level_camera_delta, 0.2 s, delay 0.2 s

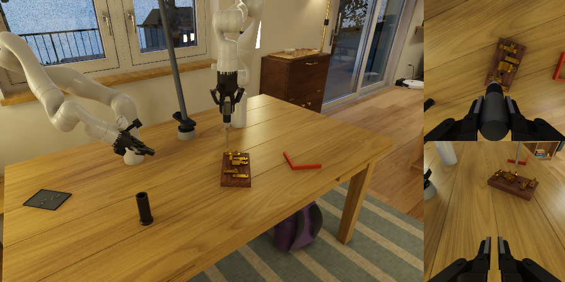R -268 525 899, 68 65 35, 46 0 -89, 10. L 48 380 970, -1 100 -2, 97 2 23, 31. Camera 687, -1 48 88, 100 3 0

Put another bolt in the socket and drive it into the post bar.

R415514454487511530500 L539537503500500500469
